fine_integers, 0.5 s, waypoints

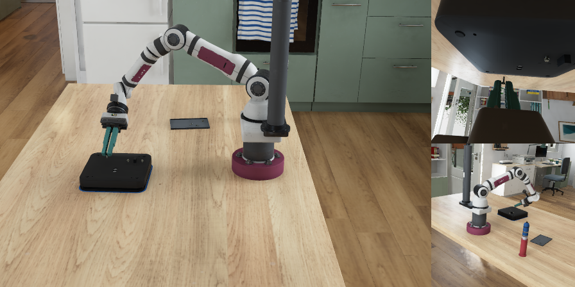R 478 62 85, 11 83 -54, -99 12 -1, 6. Camera 144 1802 893, 0 -91 -41, -100 0 1
47806,6161,8526,-15046,16911,8107,620

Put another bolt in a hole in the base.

50918,13460,6730,-13699,15701,9164,36
